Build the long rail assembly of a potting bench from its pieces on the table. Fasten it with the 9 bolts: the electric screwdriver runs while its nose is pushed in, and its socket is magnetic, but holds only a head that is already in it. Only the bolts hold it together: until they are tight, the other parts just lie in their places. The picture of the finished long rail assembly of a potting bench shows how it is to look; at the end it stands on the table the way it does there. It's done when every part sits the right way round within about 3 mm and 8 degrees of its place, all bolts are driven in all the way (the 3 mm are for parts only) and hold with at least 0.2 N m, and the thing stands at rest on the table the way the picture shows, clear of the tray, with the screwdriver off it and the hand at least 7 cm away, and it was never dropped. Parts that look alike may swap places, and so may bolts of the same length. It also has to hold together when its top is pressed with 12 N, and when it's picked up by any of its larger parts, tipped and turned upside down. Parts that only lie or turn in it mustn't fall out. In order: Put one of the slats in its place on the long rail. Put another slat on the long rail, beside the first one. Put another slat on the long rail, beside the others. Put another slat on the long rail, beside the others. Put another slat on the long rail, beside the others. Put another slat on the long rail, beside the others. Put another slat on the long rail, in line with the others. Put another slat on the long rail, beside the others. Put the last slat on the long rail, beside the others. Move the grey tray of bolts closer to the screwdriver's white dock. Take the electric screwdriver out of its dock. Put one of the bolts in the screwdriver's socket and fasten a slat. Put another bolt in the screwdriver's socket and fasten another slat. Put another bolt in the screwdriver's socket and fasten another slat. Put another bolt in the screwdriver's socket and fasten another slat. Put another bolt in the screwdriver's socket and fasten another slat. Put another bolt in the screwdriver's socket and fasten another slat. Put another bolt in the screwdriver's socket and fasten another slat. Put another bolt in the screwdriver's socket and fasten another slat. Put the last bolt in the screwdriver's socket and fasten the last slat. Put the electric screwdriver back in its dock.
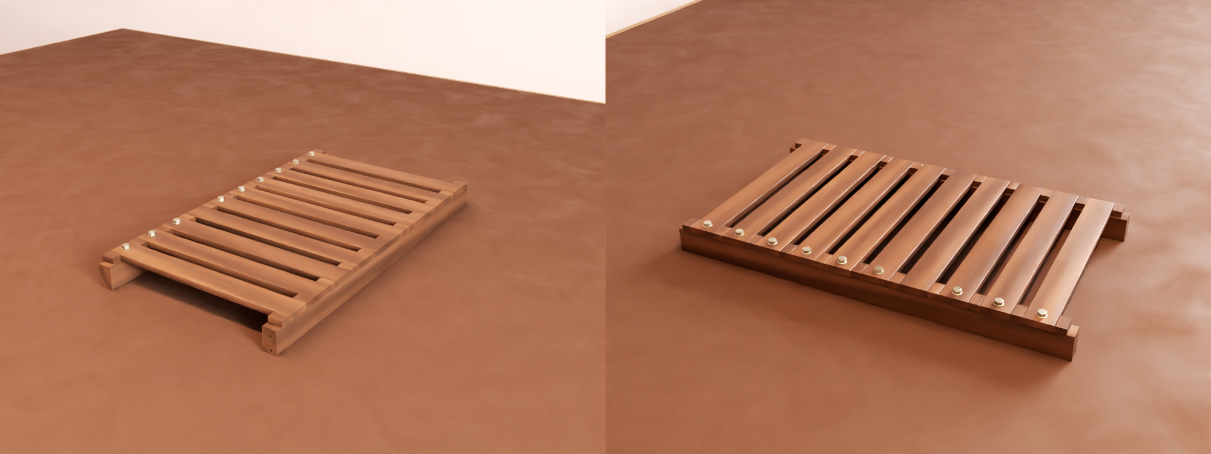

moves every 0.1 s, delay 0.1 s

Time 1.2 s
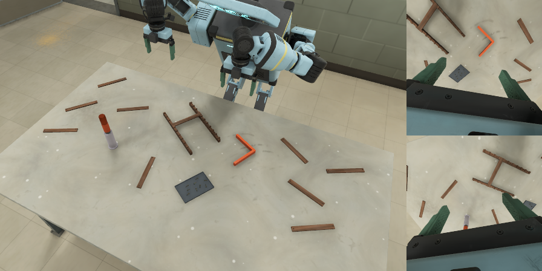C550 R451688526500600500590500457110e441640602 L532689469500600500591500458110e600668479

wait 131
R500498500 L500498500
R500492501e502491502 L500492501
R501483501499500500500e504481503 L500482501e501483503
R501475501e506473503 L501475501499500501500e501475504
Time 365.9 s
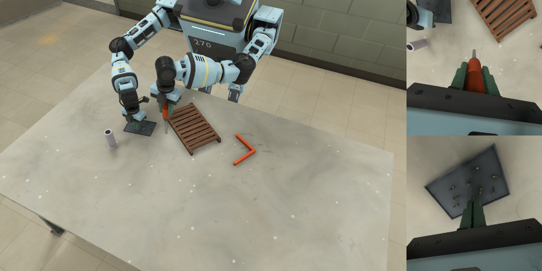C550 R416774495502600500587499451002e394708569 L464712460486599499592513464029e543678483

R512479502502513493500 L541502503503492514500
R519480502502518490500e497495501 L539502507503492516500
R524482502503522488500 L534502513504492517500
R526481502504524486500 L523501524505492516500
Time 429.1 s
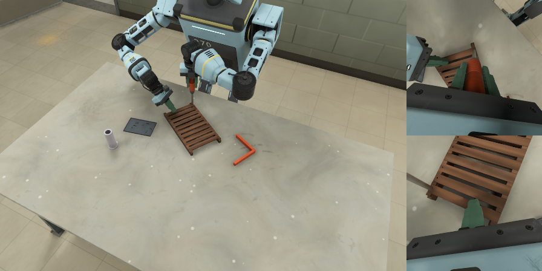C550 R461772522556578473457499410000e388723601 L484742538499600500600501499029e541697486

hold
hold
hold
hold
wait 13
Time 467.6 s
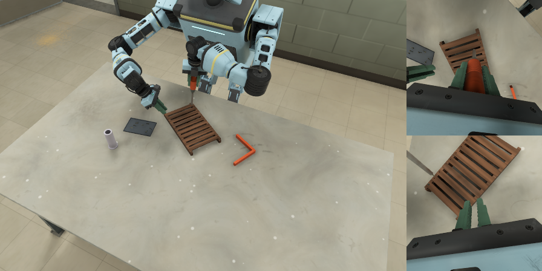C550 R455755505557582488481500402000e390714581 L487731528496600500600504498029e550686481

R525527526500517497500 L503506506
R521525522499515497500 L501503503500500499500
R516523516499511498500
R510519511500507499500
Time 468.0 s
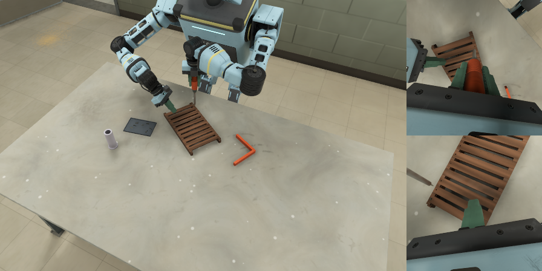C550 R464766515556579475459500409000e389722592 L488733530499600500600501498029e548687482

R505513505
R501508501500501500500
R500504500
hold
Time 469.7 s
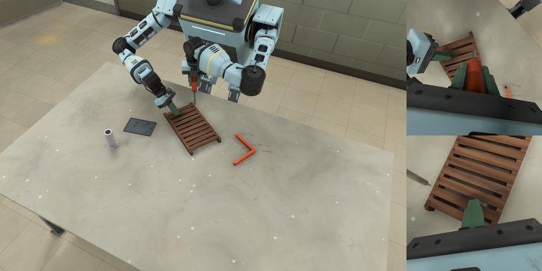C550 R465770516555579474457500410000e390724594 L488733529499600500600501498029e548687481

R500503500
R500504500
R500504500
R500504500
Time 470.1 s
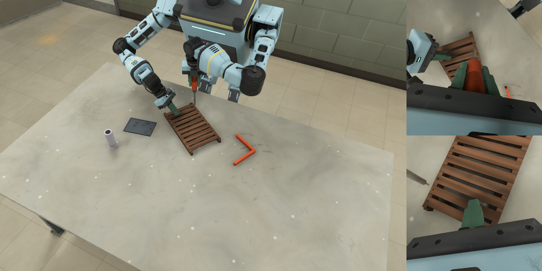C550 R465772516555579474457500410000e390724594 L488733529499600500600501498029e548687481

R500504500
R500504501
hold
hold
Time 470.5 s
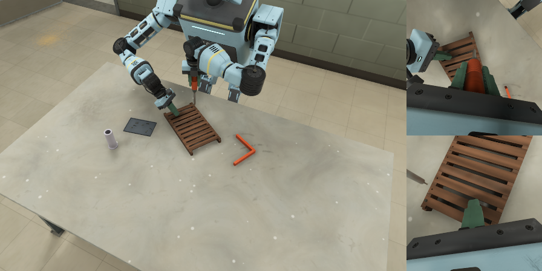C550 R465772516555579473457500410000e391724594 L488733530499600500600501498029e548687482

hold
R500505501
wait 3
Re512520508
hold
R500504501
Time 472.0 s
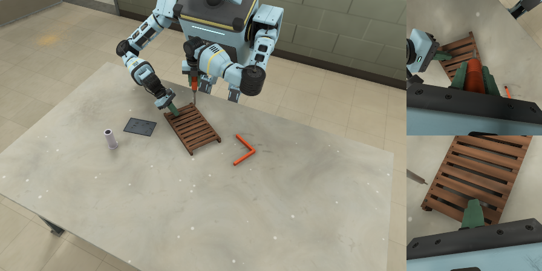C550 R465772516555579473457500410000e393729596 L488733530499600500600501498029e548687481

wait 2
L500500500
L499503501
L499506503
L500509504
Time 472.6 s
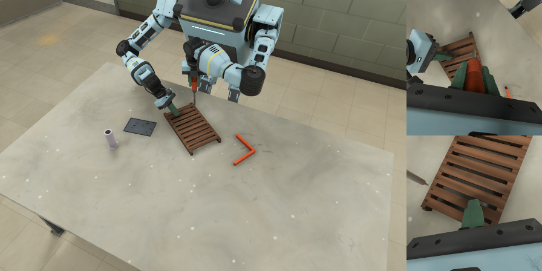C550 R465772516555579473457500410000e393729596 L487735530499600500600501498029e548688482

L500510504
L500508503
L500505501
L500503500
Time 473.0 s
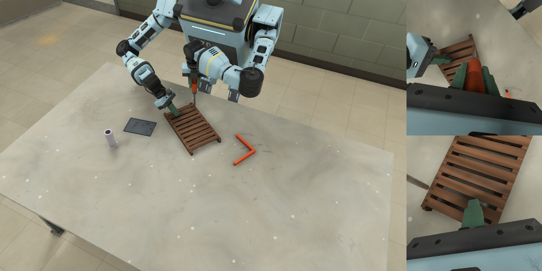C550 R465772516555579473457500410000e393729596 L488739531499600500600501498029e547690482

L500502499
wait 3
R500505501
hold
L501501499
L501502497
L502502496
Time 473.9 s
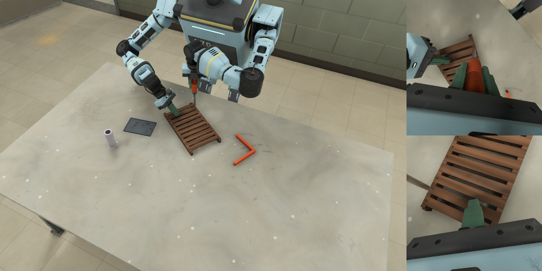C550 R465772516555579473457500410000e393729596 L488739531499600501600501498029e548690482

L502502496
R500504501 L502502497
hold
L500502499
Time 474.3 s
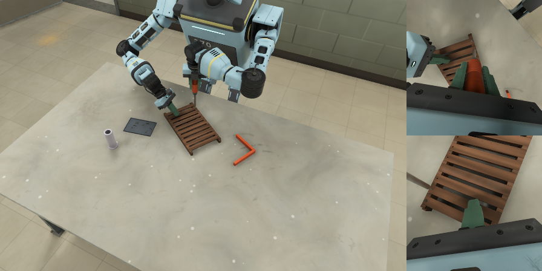C550 R465772516555579473457500410000e393729596 L488739530498600501600502498029e549691482

L498500502
L498499502
L499499501
hold
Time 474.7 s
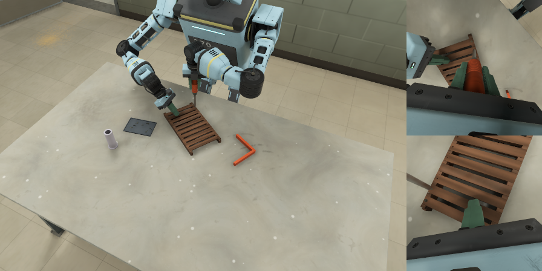C550 R465772516555579473457500410000e393729596 L488739531499600500600501498029e548691482

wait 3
L500501500
L499503501
L499504501
L500503500
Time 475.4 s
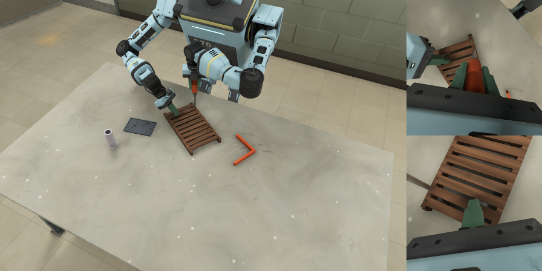C550 R465772516555579473457500410000e393729596 L488740531500600500600500498029e547691482

L500504500
hold
R500505500
hold
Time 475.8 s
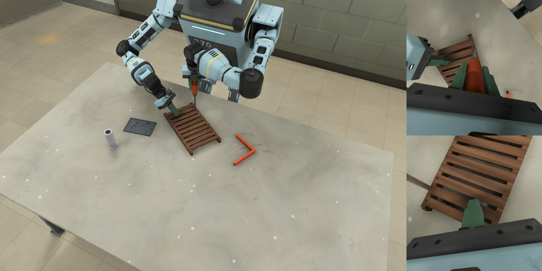C550 R465772516555579473457500410000e393729596 L488741531499600500600501498029e547691482

L500503500
R500504501 L500504500
hold
hold
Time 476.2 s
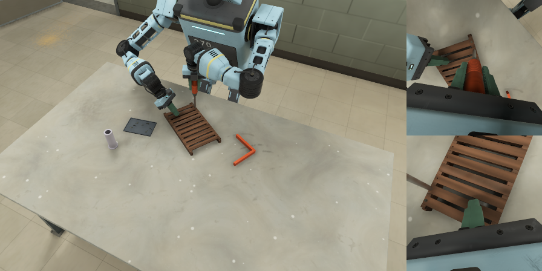C550 R465772516555579473457500410000e393729596 L488741531499600500600501498029e547692482

hold
hold
L500504500
hold
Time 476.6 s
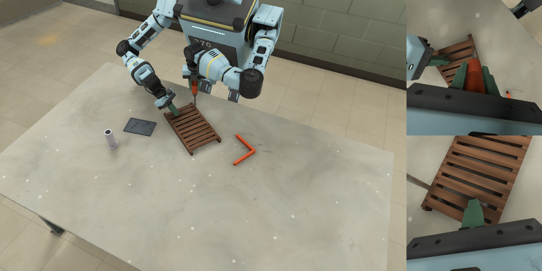C550 R465772516555579473457500410000e393729596 L488741531499600500600501498029e547692482

hold
hold
hold
L500504500
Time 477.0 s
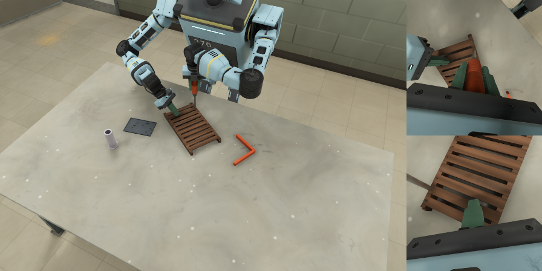C550 R465772516555579473457500410000e393729596 L488741531499600500600501498029e547692482

hold
hold
hold
hold
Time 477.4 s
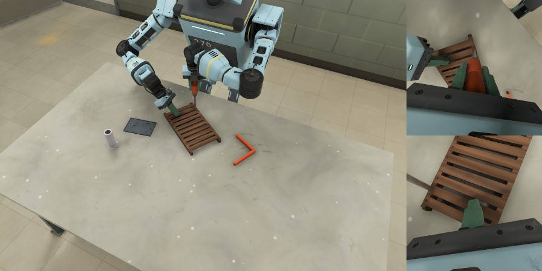C550 R465772516555579473457500410000e393729596 L488742531499600500600501498029e547692482

L500504500
hold
hold
hold
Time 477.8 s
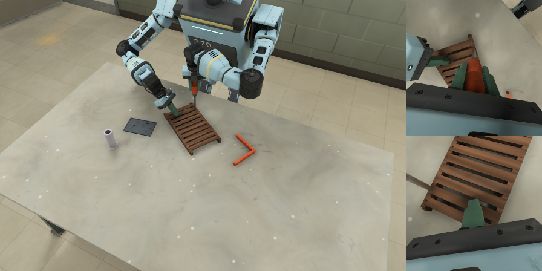C550 R465772516555579473457500410000e393729596 L488742531499600500600501498029e547692482

hold
L500504500
hold
hold
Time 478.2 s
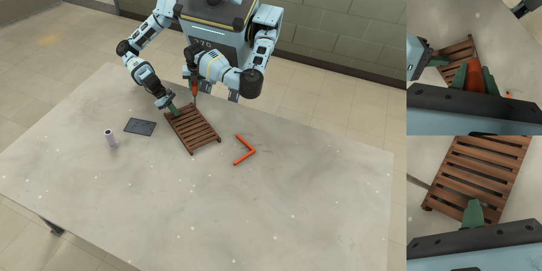C550 R465772516555579473457500410000e393729596 L488742531499600500600501498029e547692482

hold
hold
L500504500
hold
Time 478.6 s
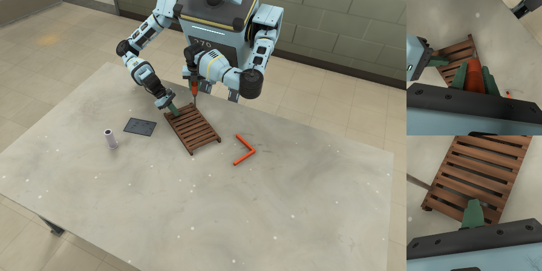C550 R465772516555579473457500410000e393729596 L488742531499600500600501498029e547692482

hold
hold
L500504500
hold
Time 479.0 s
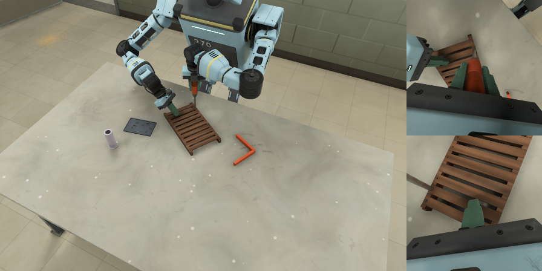C550 R465772516555579473457500410000e393729596 L488742531499600500600501498029e547692482

hold
hold
L500504500
hold
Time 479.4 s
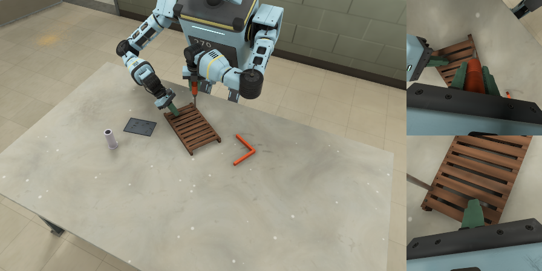C550 R465772516555579473457500410000e393729596 L488742531499600500600501499029e547692482

hold
hold
Le501522504
hold
R500505500
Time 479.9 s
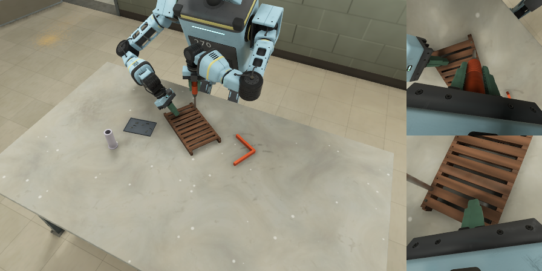C550 R465772516555579473457500410000e393729596 L488743531499600500600501498029e547697483

hold
hold
R500504501
hold
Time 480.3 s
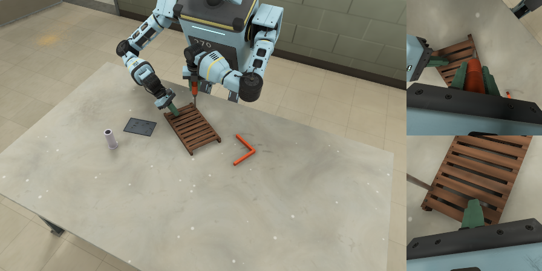C550 R465772516555579473457500410000e393729596 L488742531499600500600501498029e548697483

hold
hold
hold
R500505500
hold
hold
hold
hold
R500504501
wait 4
R500505500 L499503500
L499501500
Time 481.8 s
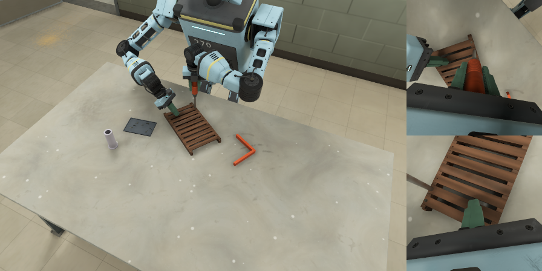C550 R465772516555579473457500410000e393729596 L488742531499600500600501498029e547697483

L499499500
L499496500
L499492500
L499487500
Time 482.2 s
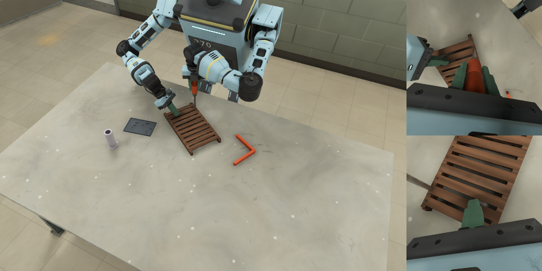C550 R465772516555579473457500410000e393729596 L488741531500600500600500499029e547696483

R500503500500500500514 L500485500e499484498
R499499500500500501509 L500487500
R495495500501499502500 L500488500
R487490497501498504500 L500491500
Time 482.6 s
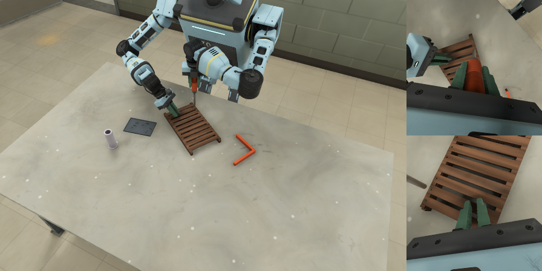C550 R465772516555579474457500410008e393729596 L487735531499600500600501498029e547691482

R477489494502497507500 L500493499
R465493490503495511500 L500495500
R456497487503493514500 L500496500
R451501486503492515500 L500496500
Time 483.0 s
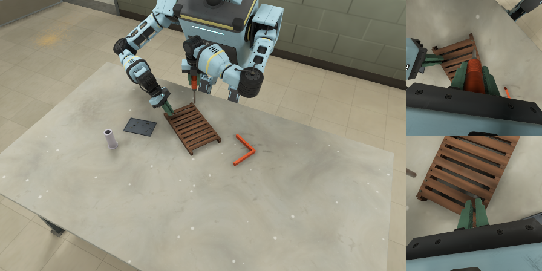C550 R452768513546587479463497407008e390722591 L487733531499600500600501498029e546690482

R449503486504492516500 L500496500
R447503487504492516500 L500496500
R447502487505492516500e497482483 L500496500
R447502487506492516500 L500496500e500492499
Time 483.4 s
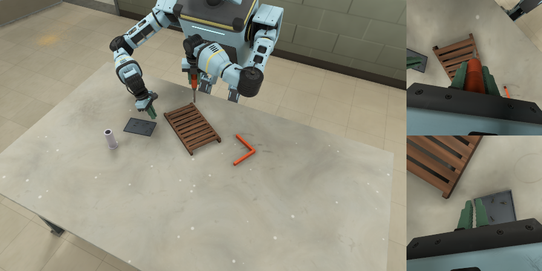C550 R430769507526596489475495403008e389715584 L487731531499600500600501498029e546689482

R449502487505492516500 L500496500e500487499
R455502489504493514500 L501497500e501487499
R463501491504494511500 L501498500
R474500493503496508500 L501498500e501494499
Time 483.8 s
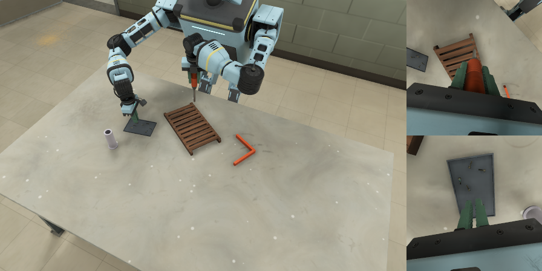C550 R409770501506600498487499401008e390710577 L488730531499600500600501498029e546684482

R484500495502497505500 L500498500
R493500498
R498500500500500501500
hold
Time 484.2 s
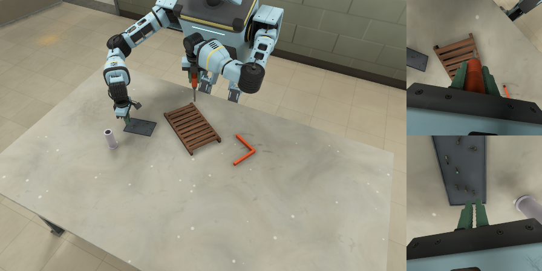C550 R403770500500600501491501400008e390709575 L488729531499600500600501498029e547683482

hold
R500500500
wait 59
R500502500
R500505499
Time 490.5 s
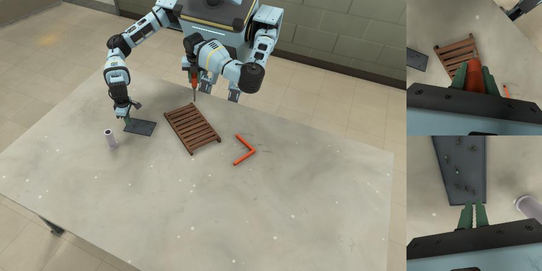C550 R403770500500600501491501400008e390709575 L488729531499600500600501498029e547683482

R501509499500499500500
R501512499
R500514500500499500500
R500514500
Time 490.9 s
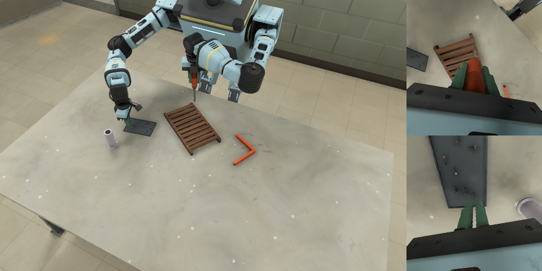C550 R403774499500600501492501400008e392711575 L488729531499600500600501498029e547683482

R500512500
R500509500
R499506500
R500504500
